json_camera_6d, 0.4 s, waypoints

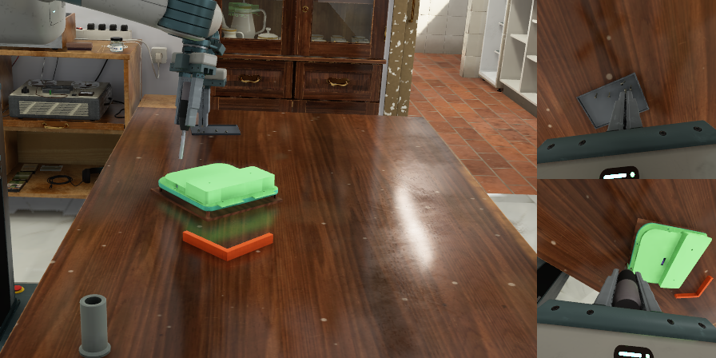R -206 -144 1895, -15 99 4, 67 13 -73, 35. L -199 -173 2343, -5 95 31, -99 -7 8, 2. Base. Camera 654, 4 -94 -33
{"right": {"position": [-0.206, -0.144, 1.895], "rotation": [0.724, 0.081, 0.685, 0.674, 0.126, -0.728], "gripper": 0.035}, "left": {"position": [-0.199, -0.173, 2.343], "rotation": [-0.101, 0.305, -0.947, -0.994, -0.075, 0.082], "gripper": 0.002}, "base": [0.000, 0.000, 0.000]}

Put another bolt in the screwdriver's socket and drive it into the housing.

{"right": {"position": [-0.188, -0.175, 1.961], "rotation": [0.765, -0.417, 0.490, 0.643, 0.531, -0.551], "gripper": 0.025}, "left": {"position": [-0.190, -0.153, 2.235], "rotation": [-0.066, -0.035, -0.997, -0.995, -0.068, 0.068], "gripper": 0.000}, "base": [0.000, 0.000, 0.000]}
